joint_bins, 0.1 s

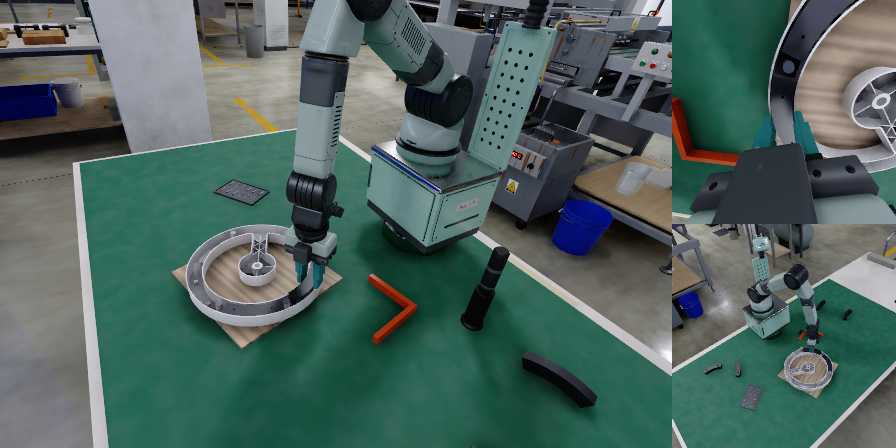R joints -10 49 6 121 -23 11 1, 379 71 57, -1 0 -100, 57 -82 -1, 28. Camera 659 572 616, -45 -68 -58, -85 52 6

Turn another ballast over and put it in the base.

128 129 128 128 128 127 128 1
